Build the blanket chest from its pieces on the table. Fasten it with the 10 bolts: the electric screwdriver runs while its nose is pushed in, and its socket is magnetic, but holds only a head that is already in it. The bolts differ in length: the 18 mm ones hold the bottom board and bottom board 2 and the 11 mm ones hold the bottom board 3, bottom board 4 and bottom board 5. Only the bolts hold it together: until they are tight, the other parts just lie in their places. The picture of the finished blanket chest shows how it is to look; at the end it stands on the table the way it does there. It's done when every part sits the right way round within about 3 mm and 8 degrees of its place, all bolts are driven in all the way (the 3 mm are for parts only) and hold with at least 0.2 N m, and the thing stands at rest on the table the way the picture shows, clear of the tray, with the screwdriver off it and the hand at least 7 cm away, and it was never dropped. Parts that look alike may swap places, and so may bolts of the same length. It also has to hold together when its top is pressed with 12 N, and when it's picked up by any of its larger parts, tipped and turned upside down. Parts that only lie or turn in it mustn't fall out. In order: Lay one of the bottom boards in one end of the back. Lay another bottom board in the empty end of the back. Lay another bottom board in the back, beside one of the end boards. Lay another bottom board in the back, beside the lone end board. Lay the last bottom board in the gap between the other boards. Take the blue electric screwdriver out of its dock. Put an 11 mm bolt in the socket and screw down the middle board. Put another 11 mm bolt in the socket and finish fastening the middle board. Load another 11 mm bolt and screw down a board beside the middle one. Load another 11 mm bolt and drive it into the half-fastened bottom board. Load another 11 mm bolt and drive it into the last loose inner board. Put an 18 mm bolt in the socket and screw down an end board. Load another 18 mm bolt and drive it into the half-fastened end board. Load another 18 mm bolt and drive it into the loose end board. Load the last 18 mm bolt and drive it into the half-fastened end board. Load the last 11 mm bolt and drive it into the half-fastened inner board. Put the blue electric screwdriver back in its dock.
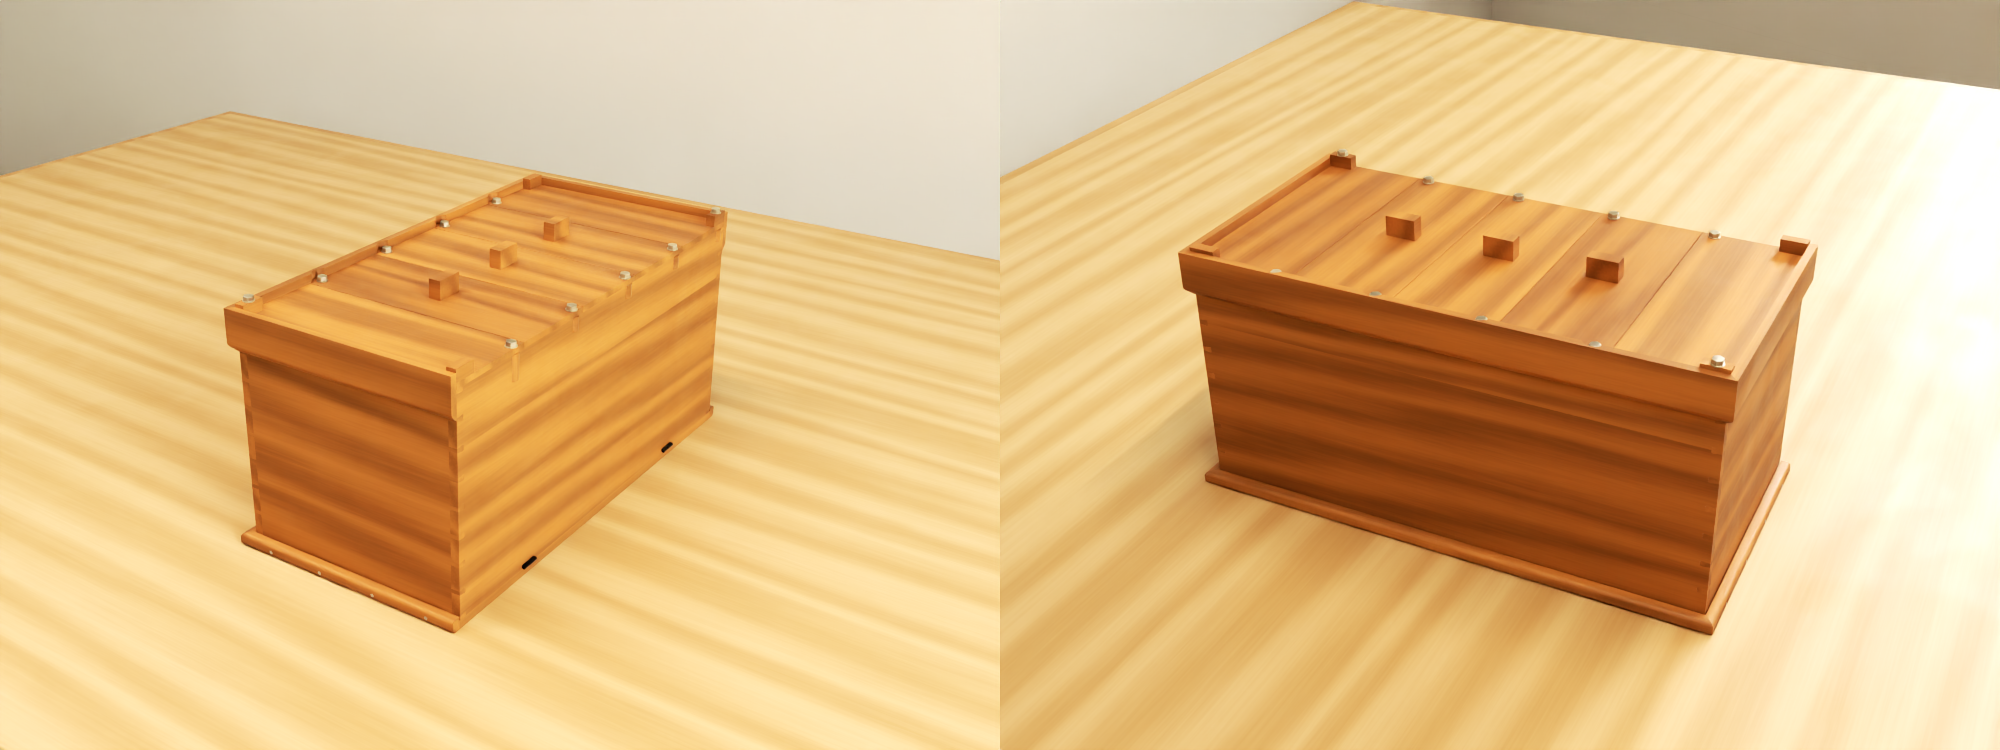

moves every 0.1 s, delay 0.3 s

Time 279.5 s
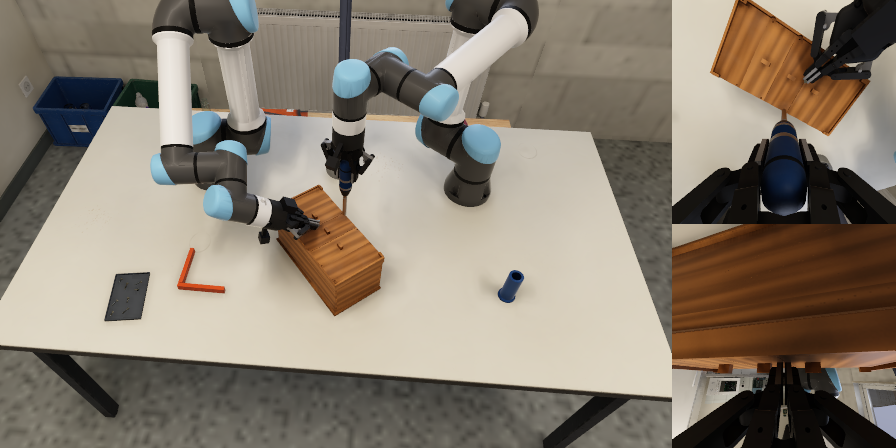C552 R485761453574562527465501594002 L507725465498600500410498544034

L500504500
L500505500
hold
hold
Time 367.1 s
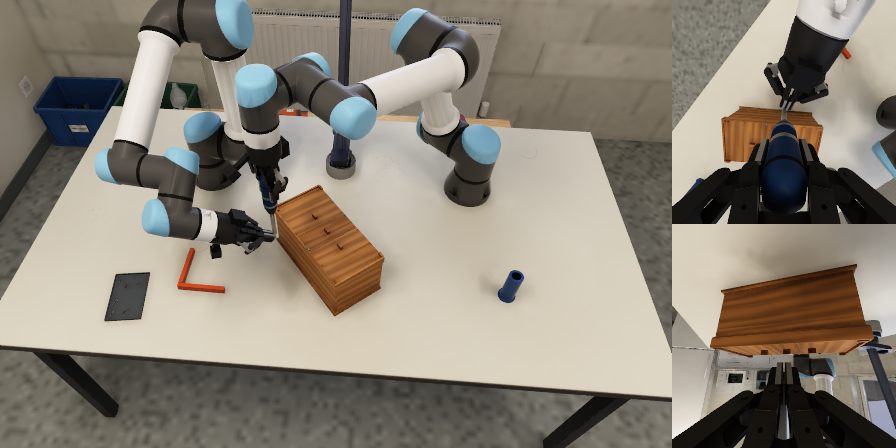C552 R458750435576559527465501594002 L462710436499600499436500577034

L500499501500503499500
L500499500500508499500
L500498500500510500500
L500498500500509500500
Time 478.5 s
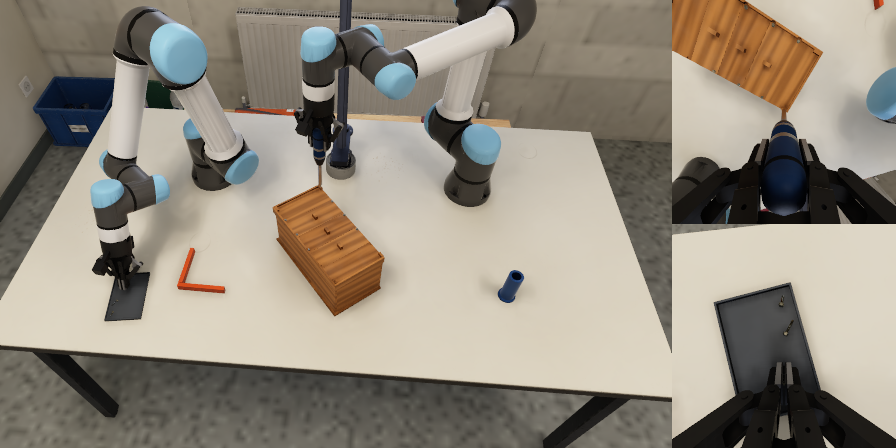C552 R353797428494593465402500519002 L489722490499600499410500544034

R500494500 L500500499
R500490500
R500488499 L500500500
R500491499
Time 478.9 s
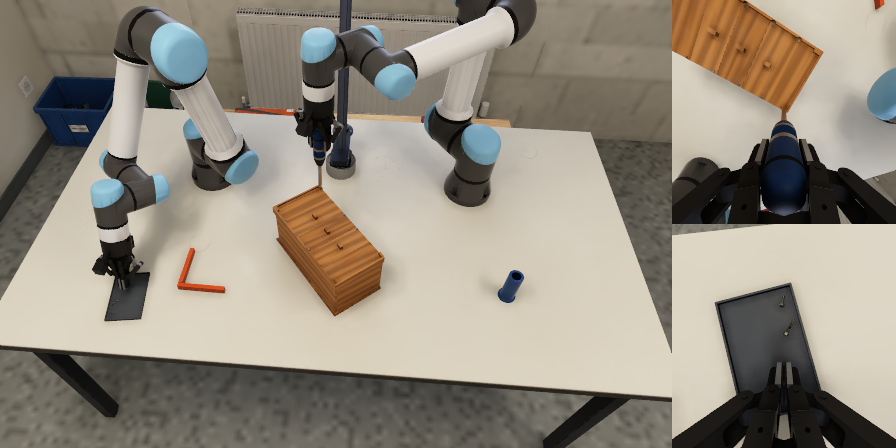C552 R353796428494593465402500519002 L489723490499600499410500544034

hold
R500499500
hold
hold
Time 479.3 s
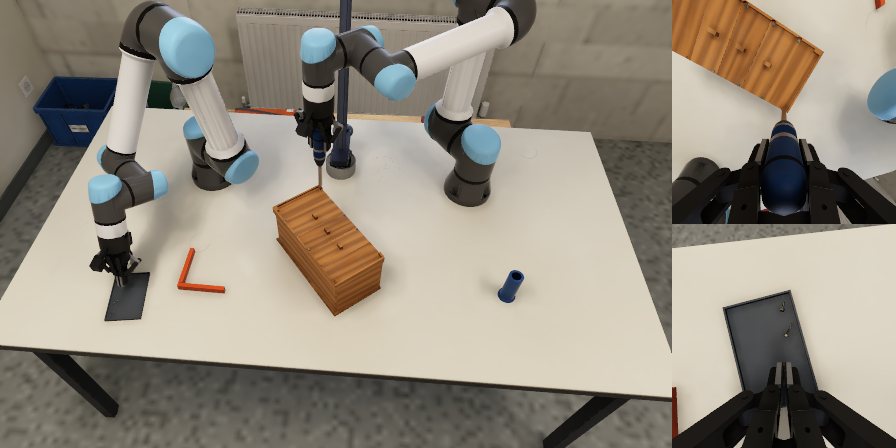C552 R353792427494593465402500518002 L489723490499600499410500544034

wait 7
R501500500501501500500 L500502500
R504499501 L500504500
R507497501502501500500 L500505500
R511496501503502499500 L500505501
R514495502504503499500
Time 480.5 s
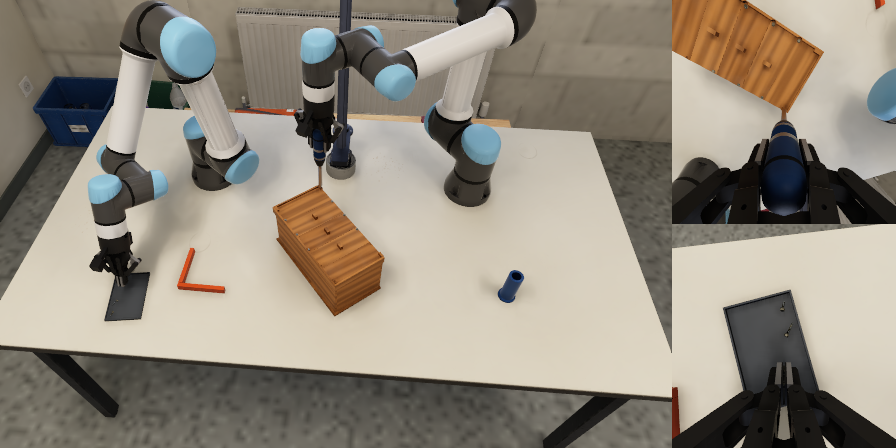C552 R354792428493594466402500519002 L489723490499600499410500544034

R517494504505504499500
R521494504506505498500
R525492504507506498500 L500504500
R529491504508506497500
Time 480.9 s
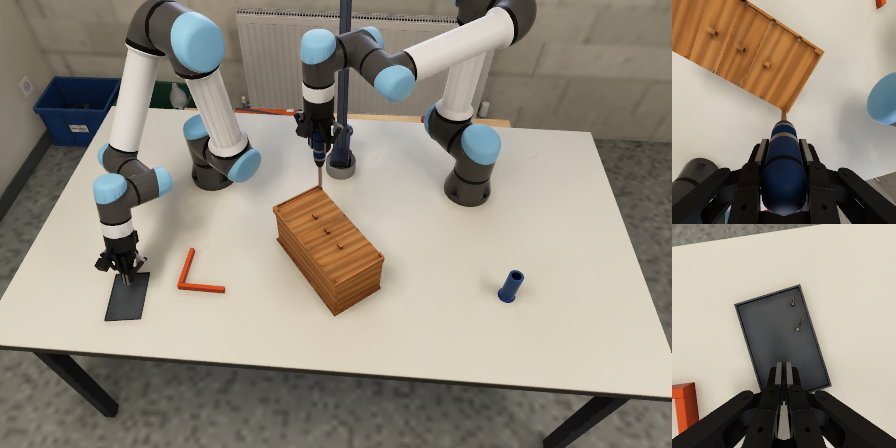C552 R360790429493596471403500524002 L489724490499600498410500544034

R533490505509507497500
R535489507509507496500
R534488508509507496500
R535488508509508495500 L500504500
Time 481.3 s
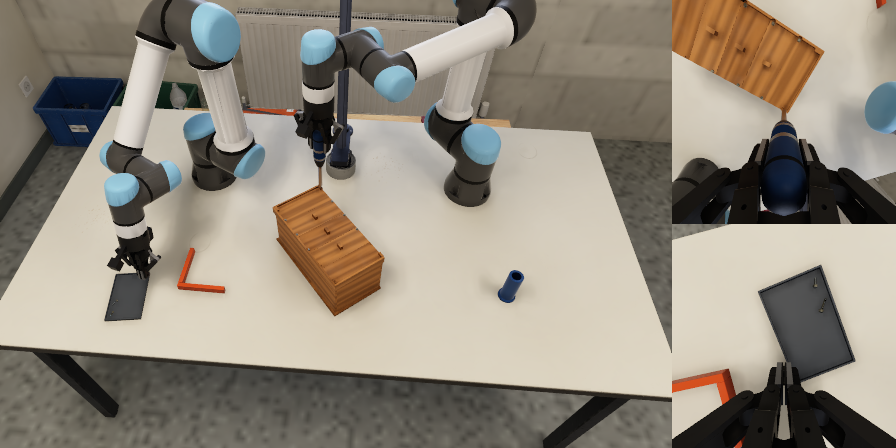C552 R373787431495598483406500533002 L489724490499600499410500544034

R535489507510508495500
R536488507510508495500
R536488506509508494500 L500504500
R537487506508508494500
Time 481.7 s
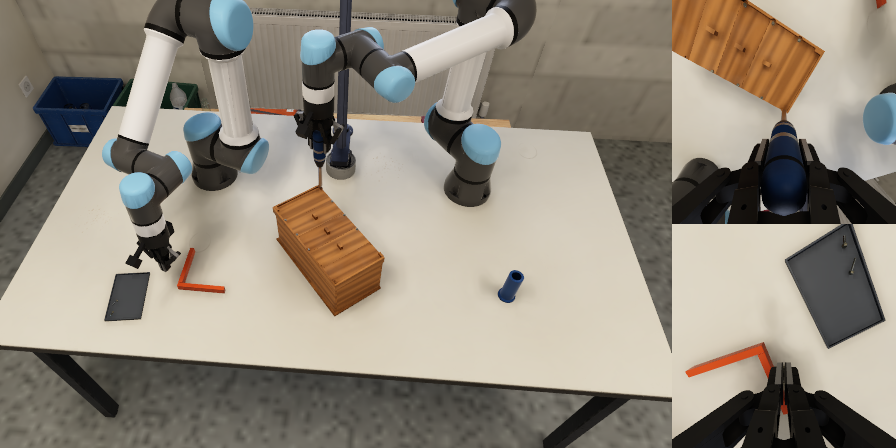C552 R388782434499600497410500544002 L489724490499600499410500544034

R536488506509508493500 L500504500
R536488505509508493500 L500504500
R536488505508508493500
R536488506508508493500
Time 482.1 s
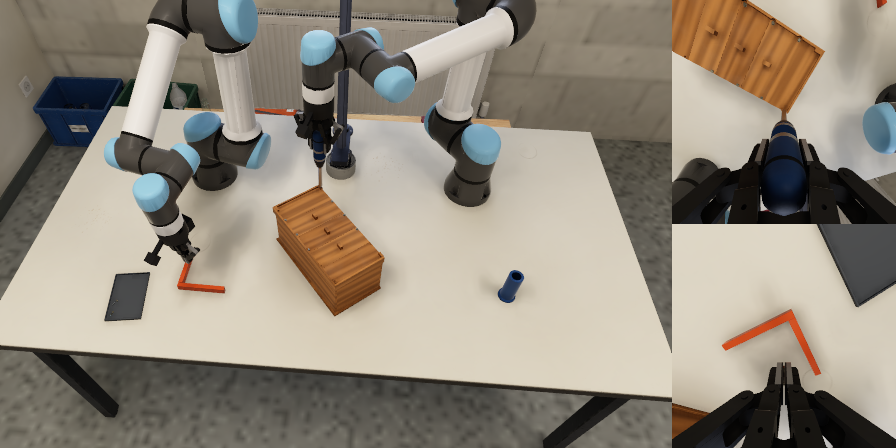C552 R404776438507599509416501555002 L489724490499600499410500544034

R536489507508508492500
R537489506508508492500
R536489506508508492500
R536489506507508492500
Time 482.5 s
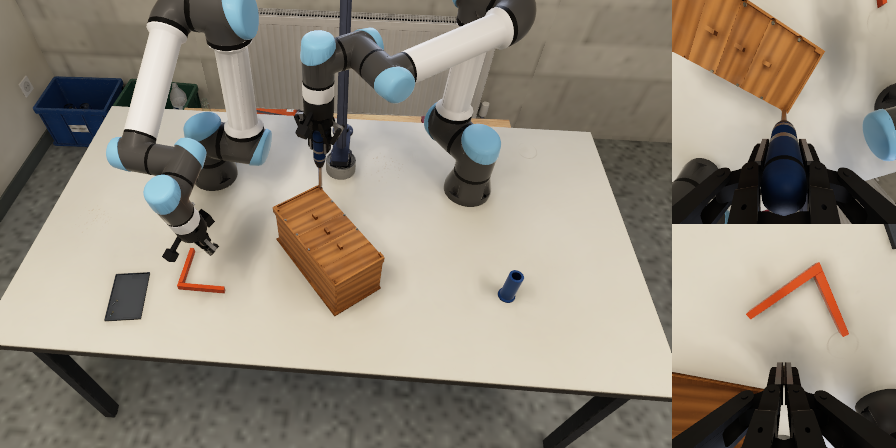C552 R420771441518596520424501565002 L489724490499600499410500544034

R535489506507508491500 L499504500
R535490507507508491500
R535491506506508491500
R536490505506508491500
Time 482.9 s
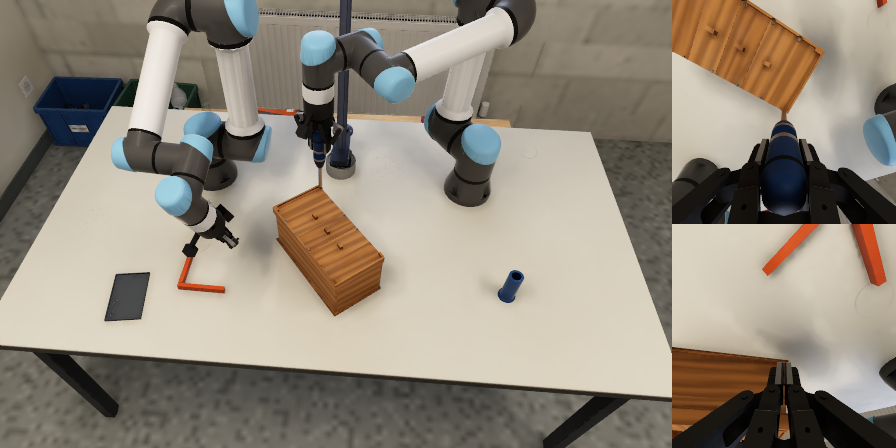C552 R433767444528592526431501572002 L489725490499600499410500544034

R536489504506509491500
R536488504506509490500
R536488504506508490500
R536490505505508490500
